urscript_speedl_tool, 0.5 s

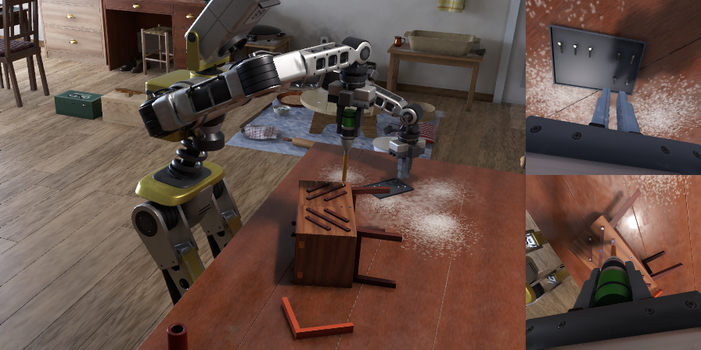R 235 550 1504, 0 100 0, 86 0 -50, 37. L 481 826 1846, 0 100 0, 89 0 45, 12. Base. Camera 885, 1 41 91, 100 -2 0

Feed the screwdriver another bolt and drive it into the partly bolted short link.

speedl(in_tool([0.000, 0.000, 0.000, 0.00, 0.00, 0.00]), a=5) # right
rq_move(255) # right
speedl(in_tool([0.000, 0.003, 0.020, 0.00, 0.00, -0.07]), a=5) # left
rq_move(228) # left
set_base([0.000, 0.000, 0.000])
